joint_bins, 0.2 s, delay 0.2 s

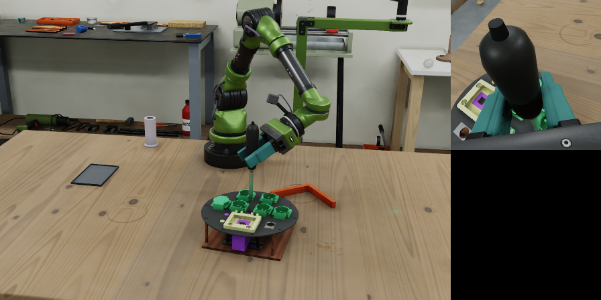R joints -32 30 9 101 -93 95 -78, 431 105 943, 43 -75 -50, -87 -50 0, 36. Camera 1726 242 1466, -92 -14 -36, -15 99 1

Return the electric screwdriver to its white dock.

118 142 120 108 122 147 99 0
